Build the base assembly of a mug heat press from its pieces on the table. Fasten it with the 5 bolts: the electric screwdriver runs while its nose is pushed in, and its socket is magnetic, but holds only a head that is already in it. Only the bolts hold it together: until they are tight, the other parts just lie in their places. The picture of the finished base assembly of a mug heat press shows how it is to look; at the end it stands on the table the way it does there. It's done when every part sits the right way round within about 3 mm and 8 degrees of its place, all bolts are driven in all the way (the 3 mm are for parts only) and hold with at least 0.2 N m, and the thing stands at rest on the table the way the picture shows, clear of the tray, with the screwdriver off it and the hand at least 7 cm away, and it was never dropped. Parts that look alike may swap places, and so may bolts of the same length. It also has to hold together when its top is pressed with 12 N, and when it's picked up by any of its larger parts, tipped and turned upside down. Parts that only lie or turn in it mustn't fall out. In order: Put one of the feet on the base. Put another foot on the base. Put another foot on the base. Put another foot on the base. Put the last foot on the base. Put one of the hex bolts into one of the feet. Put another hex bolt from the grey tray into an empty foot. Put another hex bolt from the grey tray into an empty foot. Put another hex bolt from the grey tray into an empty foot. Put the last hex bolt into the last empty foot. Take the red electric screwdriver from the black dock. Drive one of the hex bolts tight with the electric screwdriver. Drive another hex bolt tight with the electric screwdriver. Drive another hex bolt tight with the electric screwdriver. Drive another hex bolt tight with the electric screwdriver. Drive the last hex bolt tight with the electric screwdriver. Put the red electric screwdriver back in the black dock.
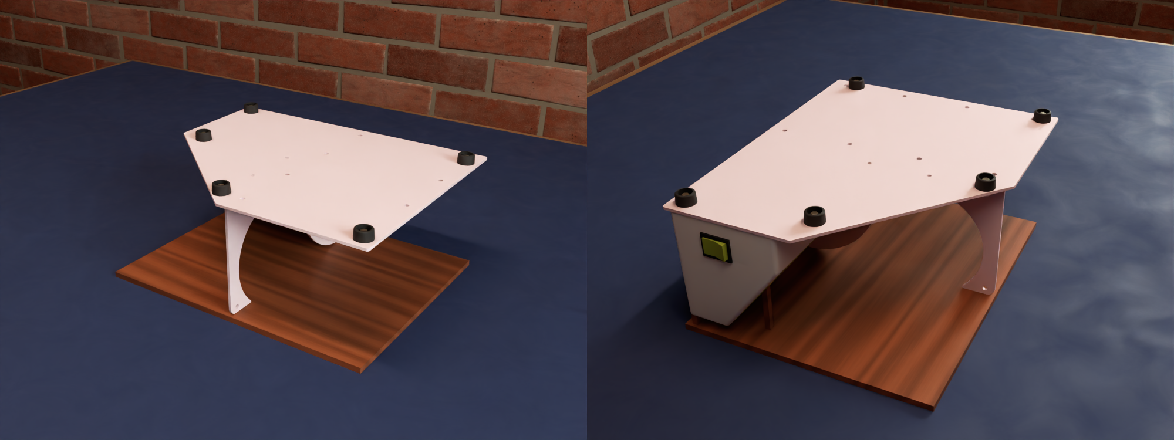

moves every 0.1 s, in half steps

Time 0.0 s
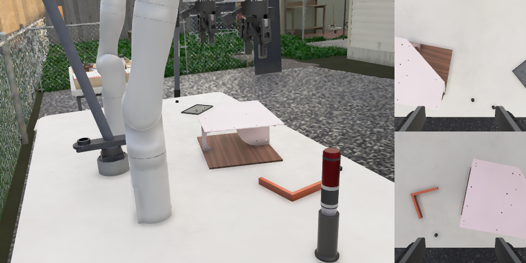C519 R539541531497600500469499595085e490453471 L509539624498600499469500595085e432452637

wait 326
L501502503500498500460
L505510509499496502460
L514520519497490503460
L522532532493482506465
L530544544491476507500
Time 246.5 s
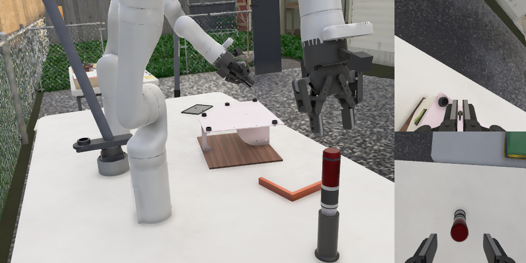C519 R558558416508597476407499463060e481452455 L547577607574567494545444431006e449456627

L505488438517530483500
L504490437517530483500
L504490437517530485500
L505492439519530486500
L504494437517530483500
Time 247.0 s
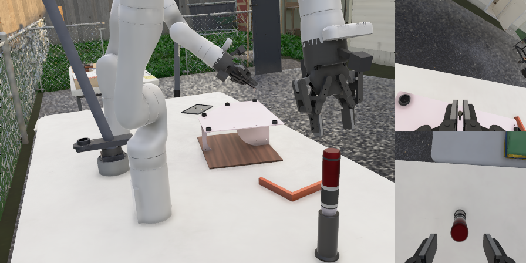C519 R558558416508597476407499463060e481452455 L548575590580558483516453413006e453457623

L501498438517528483500
L495502436518526481500
L491504436517526479500
L486506438517526479500
L482506437517526479500
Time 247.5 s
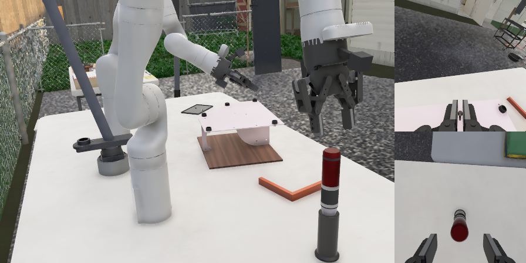C519 R558558416508597476407499463060e481452455 L546575574583548471486468406006e461461615

L482506437517526479500
L482508437515526478500
L484506438515526478500
L484508438517526479500
L488512444514522480500
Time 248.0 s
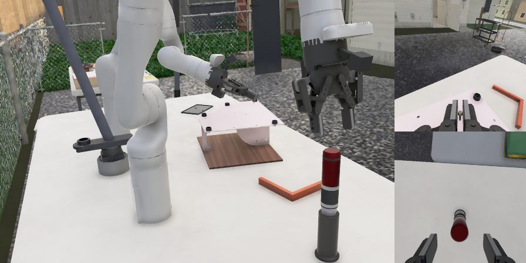C519 R558558416508597476407499463060e481452455 L541577557583537458459488410006e469468604

L489522451513518484500
L495528464510514487500
L501530477506510491500
L504528491
L502520494
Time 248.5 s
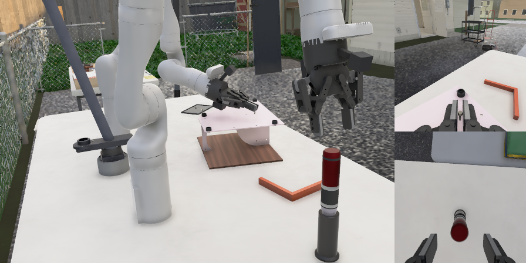C519 R558558416508597476407499463060e481452455 L540584549581532451448500414006e478478595

L503512497
hold
hold
hold
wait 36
L503500499
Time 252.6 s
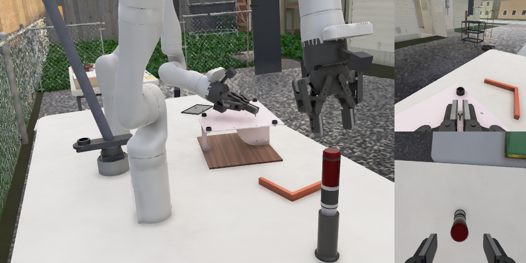C519 R558558416508597476407499463060e481452455 L540586548581532451448500414006e480479594

L509502495
L517502490
L529502481
L537498476501500498500
L538498474
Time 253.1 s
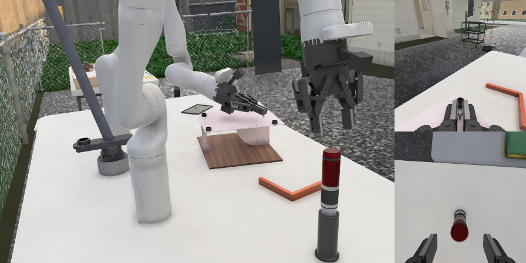C519 R558558416508597476407499463060e481452455 L547586544581532451448500414006e481480594

L537500476
L532502480
L523504485
L512506492
L505508498
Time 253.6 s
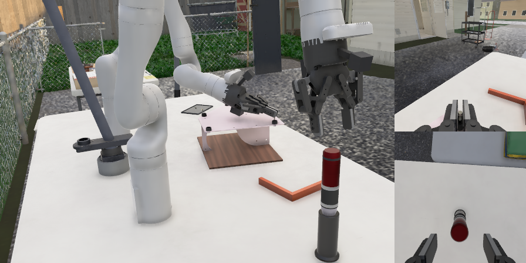C519 R558558416508597476407499463060e481452455 L554587540581532451448500414006e482482593

L500510500
L500506500
hold
hold
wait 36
L502500501498500499500
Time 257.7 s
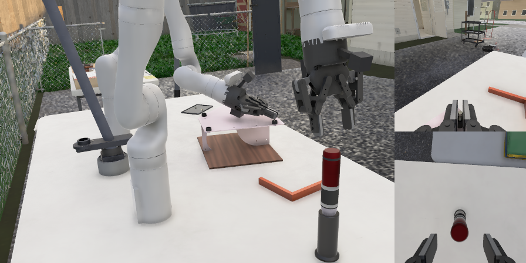C519 R558558416508597476407499463060e481452455 L553588540581532451448500414006e483483592

L502500501496500499500
hold
hold
hold
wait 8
L499500502499500497500
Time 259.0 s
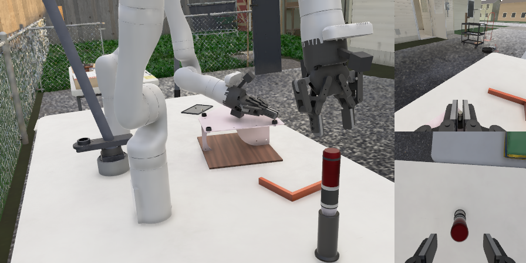C519 R558558416508597476407499463060e481452455 L554588540581530451448499414006e484484592

hold
hold
hold
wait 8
L501500498
hold
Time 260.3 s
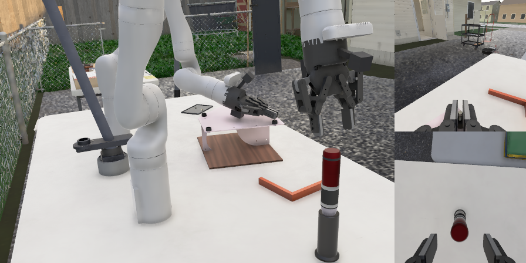C519 R558558416508597476407499463060e481452455 L554588540582529450448499414006e485485592

hold
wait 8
L500502500
L500508500
L498510499
hold
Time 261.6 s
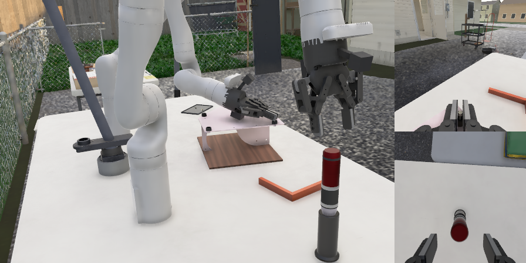C519 R558558416508597476407499463060e481452455 L554589540582529450448499414006e485486591

hold
hold
hold
hold
hold
